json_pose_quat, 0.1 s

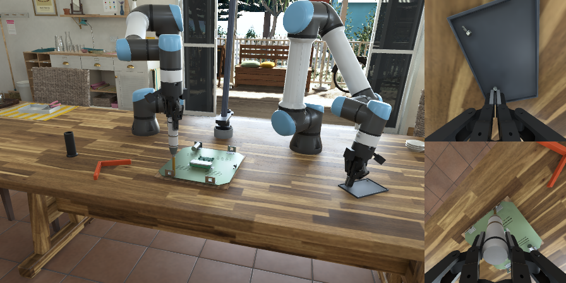R 527 -66 991, 0 -1 -100, -68 -73 0, 35. L 403 574 790, 8 -18 -98, 93 38 0, 2. Camera 1522 347 1338, -90 -24 -37, -26 96 1
{"right": {"position": [0.527, -0.066, 0.991], "rotation": [0.003, 0.931, -0.366, 0.003], "gripper": 0.035}, "left": {"position": [0.403, 0.574, 0.790], "rotation": [0.085, 0.555, 0.826, -0.054], "gripper": 0.002}}

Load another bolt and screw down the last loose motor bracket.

{"right": {"position": [0.527, -0.066, 0.990], "rotation": [0.002, 0.930, -0.366, 0.003], "gripper": 0.023}, "left": {"rotation": [0.086, 0.555, 0.826, -0.055], "gripper": 0.000}}
